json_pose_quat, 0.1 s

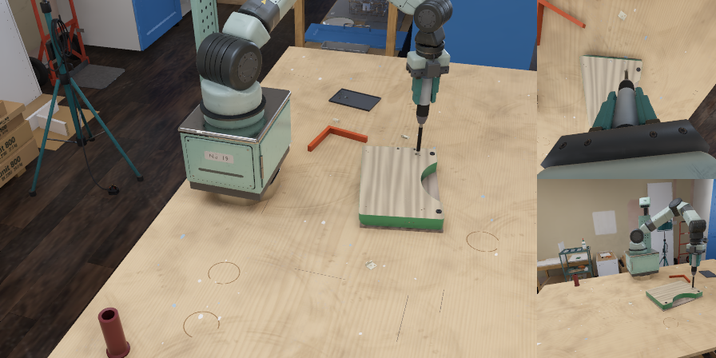R 433 207 982, 1 0 -100, 90 44 1, 32. Camera 557 -1236 1749, -30 76 -58, 94 34 -5
{"arm": {"position": [0.433, 0.207, 0.982], "rotation": [0.003, 0.528, 0.849, 0.002], "gripper": 0.032}}

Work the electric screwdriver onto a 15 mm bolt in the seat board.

{"arm": {"position": [0.433, 0.207, 0.983], "gripper": 0.000}}
